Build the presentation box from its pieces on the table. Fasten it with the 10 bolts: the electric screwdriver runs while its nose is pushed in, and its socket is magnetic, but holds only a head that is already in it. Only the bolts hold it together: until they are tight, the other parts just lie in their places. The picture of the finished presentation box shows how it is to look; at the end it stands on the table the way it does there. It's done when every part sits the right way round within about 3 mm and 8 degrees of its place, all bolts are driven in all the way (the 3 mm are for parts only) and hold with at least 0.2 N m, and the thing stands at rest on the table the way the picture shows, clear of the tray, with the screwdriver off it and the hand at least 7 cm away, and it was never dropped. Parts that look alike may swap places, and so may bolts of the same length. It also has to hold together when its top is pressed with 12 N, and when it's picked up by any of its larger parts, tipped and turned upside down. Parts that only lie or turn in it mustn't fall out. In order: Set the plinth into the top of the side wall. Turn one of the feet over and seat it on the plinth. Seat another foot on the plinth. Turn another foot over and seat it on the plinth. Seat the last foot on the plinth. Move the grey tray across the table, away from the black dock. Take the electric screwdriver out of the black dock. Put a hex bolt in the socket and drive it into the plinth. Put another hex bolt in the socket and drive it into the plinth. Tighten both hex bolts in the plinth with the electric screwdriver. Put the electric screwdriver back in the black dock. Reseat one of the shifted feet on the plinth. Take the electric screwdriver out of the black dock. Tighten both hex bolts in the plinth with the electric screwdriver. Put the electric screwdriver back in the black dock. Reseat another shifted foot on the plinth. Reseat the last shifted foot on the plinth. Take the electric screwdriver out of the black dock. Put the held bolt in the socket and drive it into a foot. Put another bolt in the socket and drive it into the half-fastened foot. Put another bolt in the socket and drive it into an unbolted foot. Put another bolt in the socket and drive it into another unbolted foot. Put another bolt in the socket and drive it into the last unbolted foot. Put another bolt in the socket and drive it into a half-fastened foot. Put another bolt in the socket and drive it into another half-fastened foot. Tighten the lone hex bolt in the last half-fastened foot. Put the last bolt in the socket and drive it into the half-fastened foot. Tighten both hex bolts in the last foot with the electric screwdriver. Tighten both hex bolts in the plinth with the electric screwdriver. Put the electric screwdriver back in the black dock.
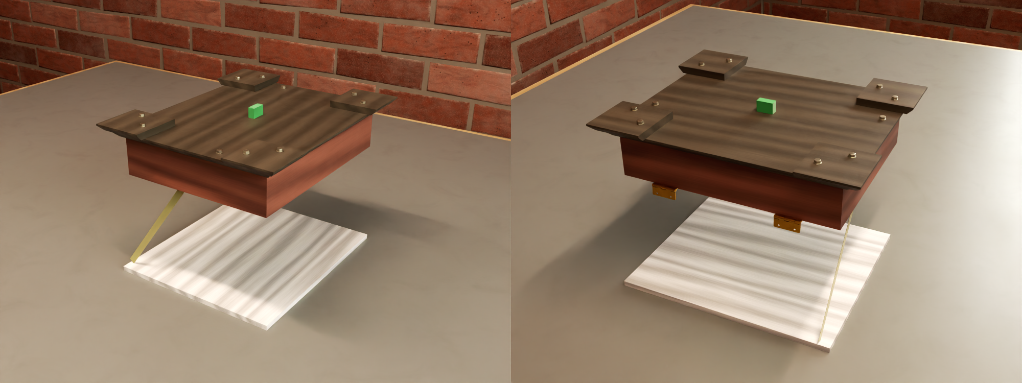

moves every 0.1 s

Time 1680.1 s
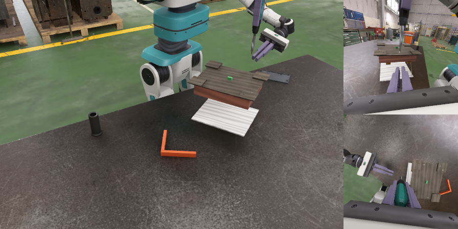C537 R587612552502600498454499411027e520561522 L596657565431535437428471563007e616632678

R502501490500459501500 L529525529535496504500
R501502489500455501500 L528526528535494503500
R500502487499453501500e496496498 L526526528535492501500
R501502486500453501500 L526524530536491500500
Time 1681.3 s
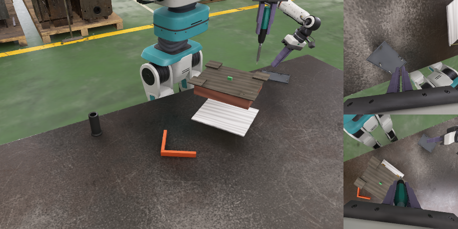C537 R590615535499600500600501509027e519564520 L634686605454588514424469443007e628611661

R502502487501453501500 L526519528527487488500
R502502487500453501500 L521518523521489489500
R502502487500453500500 L514515516514493492500
R502502487501453500500 L507511508508497496500
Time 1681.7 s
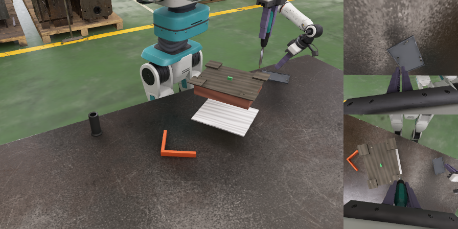C537 R591616529498600500569501573027e520567520 L642693614462587533431497428007e627612652

R502503488501458500500 L503507503504499498500
R502505490501466500500
R501506493500477500500
R500505497500487500500
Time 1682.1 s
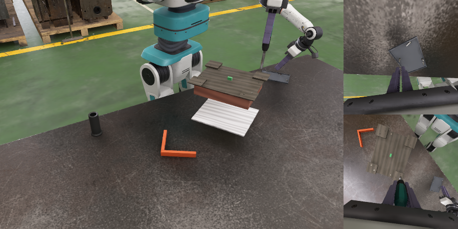C537 R592619526497600501530500595027e520569520 L642694614463586535431500427007e626613649

R499502499500494500500
hold
R500499500
hold
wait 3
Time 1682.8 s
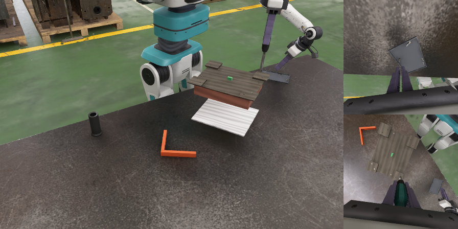C537 R591619525497600501527500596027e520569520 L642694614463586535431500428007e626613649

R499500501
R499501501
R500502500
R500503500
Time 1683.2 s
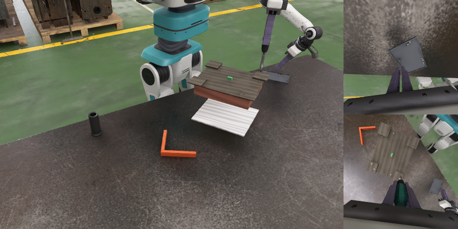C537 R591620526497600501527500596027e520569519 L642694614463586535431500428007e626613649

R500503500
R501502500
R501501500
hold
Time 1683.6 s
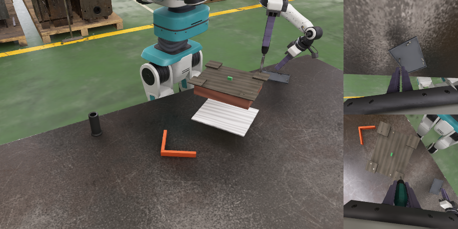C537 R592622526497600501527500596027e520570519 L642694614463586535431500428007e626613649

hold
hold
hold
hold
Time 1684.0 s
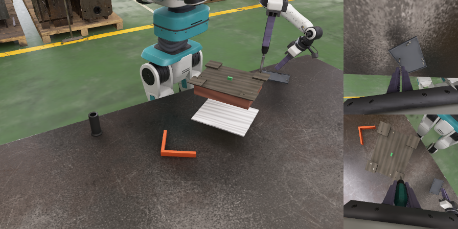C537 R592622526497600501527500596027e520570519 L642694614463586535431500428007e626613649

hold
hold
hold
hold
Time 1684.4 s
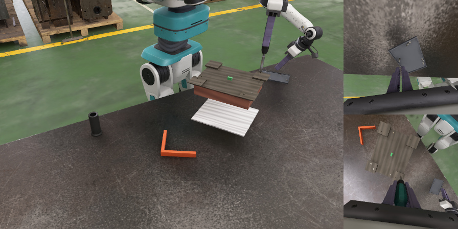C537 R592622526497600501527500596027e520570519 L642694614463586535431500428007e626613649

hold
hold
hold
hold
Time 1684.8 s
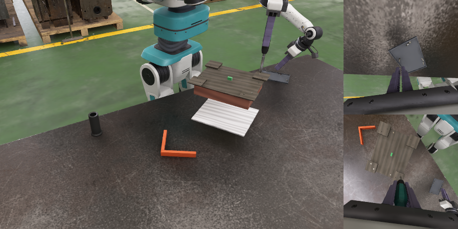C537 R592622526497600501527500596027e520570519 L642694614463586535431500428007e626613649

hold
hold
hold
hold
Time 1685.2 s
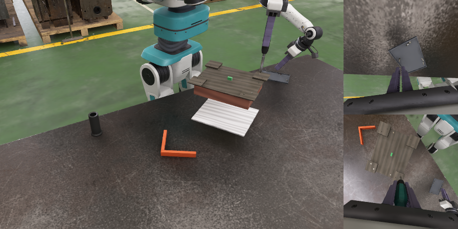C537 R592622526497600501527500596027e520570519 L642694614463586535431500428007e626613649

hold
hold
hold
hold
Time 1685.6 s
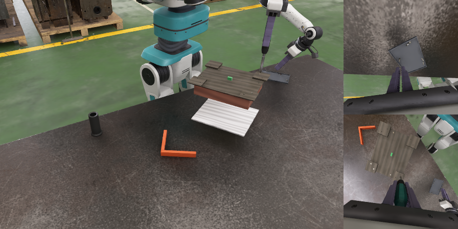C537 R592622526497600501527500596027e520570519 L642694614463586535431500428007e626613649

hold
hold
hold
hold
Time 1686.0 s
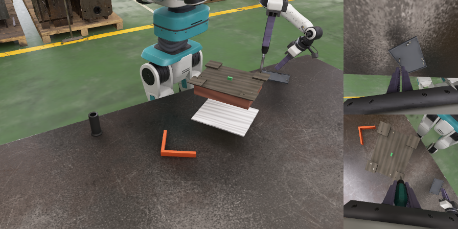C537 R592622526497600501527500596027e520570519 L642694614463586535431500428007e626613649

hold
hold
hold
hold
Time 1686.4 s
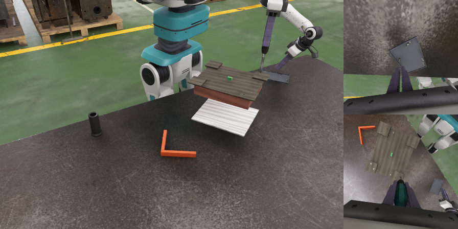C537 R592622526497600501527500596027e520570519 L642694614463586535431500428007e626613649

hold
hold
hold
hold
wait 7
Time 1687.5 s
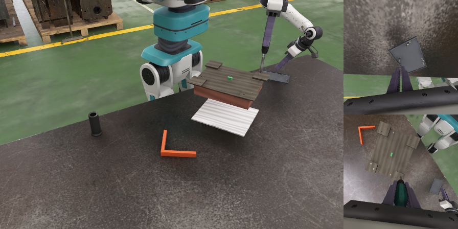C537 R592622526497600501527500596027e520570519 L642694614463586535431500428007e626613649

hold
hold
hold
hold
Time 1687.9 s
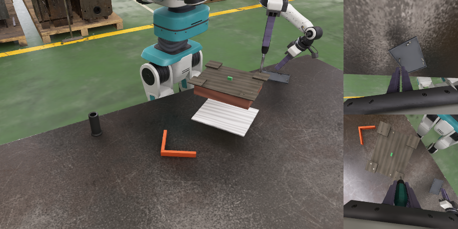C537 R592622526497600501527500596027e520570519 L642694614463586535431500428007e626613649

hold
hold
hold
hold
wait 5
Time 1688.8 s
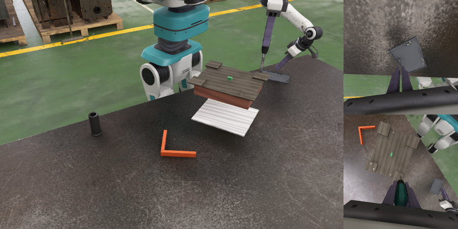C537 R592622526497600501527500596027e520570519 L642694614463586535431500428007e626613649

R499498500
hold
R498497501
R497498501
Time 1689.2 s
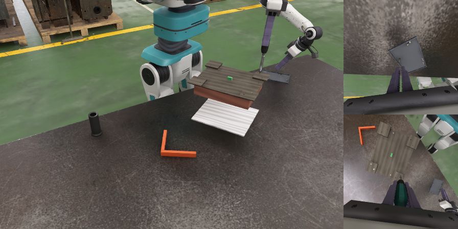C537 R591621526497600501527500596027e520570519 L642694614463586535431500428007e626613649

R497498501
R497499501
R498499501
R499499501
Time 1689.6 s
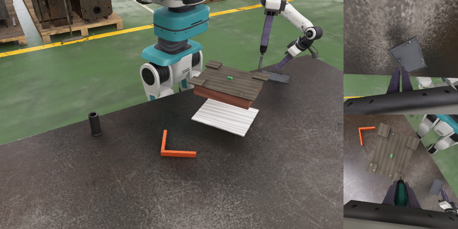C537 R590621526497600501527500596027e519570518 L642694614463586535431500428007e626613649

R500499501
R500501501
R500502500
R499502499
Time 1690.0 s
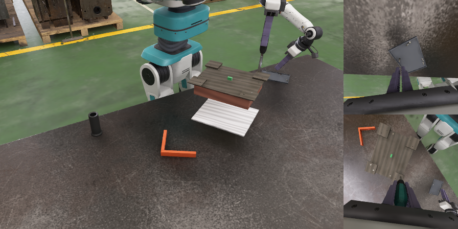C537 R590621526497600501527500596027e519570518 L642694614463586535431500428007e626613649

R499502500
hold
hold
hold
hold
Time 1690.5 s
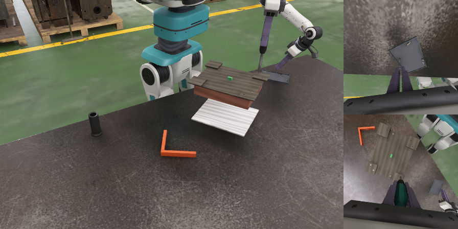C537 R590622526498600501527500596027e518570518 L642694614463586535431500428007e626613649

hold
hold
R500500498
R501499497
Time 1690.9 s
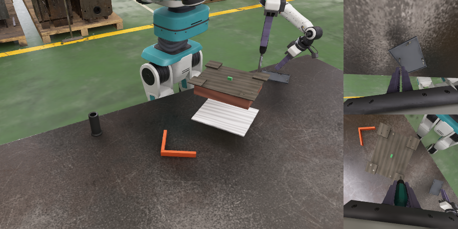C537 R590622526497600501527500596027e518570518 L642694614463586535431500428007e626613649

R501499500
R500498503
R498499502
R496499499
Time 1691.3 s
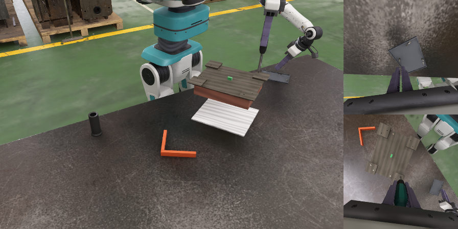C537 R589622526498600500527500596027e518570518 L642694614463586535431500428007e626613649

R499500498
R503500498
R502499501
R499499504
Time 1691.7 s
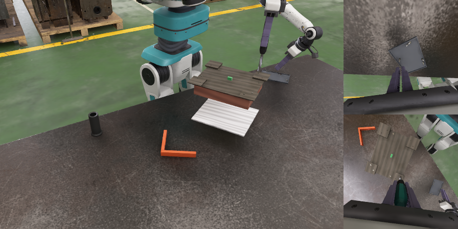C537 R590622526497600501527500596027e518571518 L642694614463586535431500428007e626613649

R498498501
R498498497
R500499497
R503500500
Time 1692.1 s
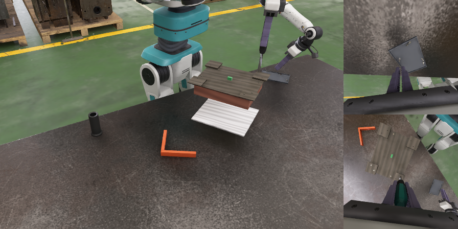C537 R590622526498600501527499596027e518570518 L642694614463586535431500428007e626613649

R502501502
R499501501
hold
hold
